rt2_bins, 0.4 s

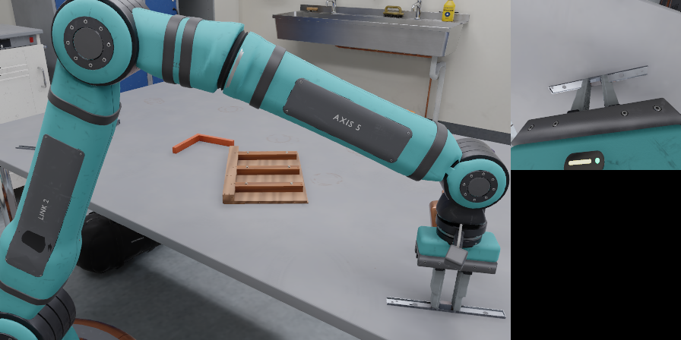R 631 -498 17, -1 0 -100, -72 70 0, 21. Base. Camera 40 -858 526, 49 77 -41, 84 -54 -1

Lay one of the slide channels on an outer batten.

0 128 128 131 128 128 128 255 128 128 128
